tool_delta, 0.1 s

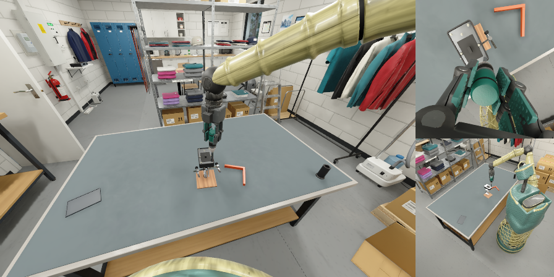R 21 349 486, 0 100 1, 82 1 -57, 32. Base. Head 11 36. Camera 708, 0 59 81, 100 0 0

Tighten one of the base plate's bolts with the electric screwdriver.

R500500503500500500478 B500500500
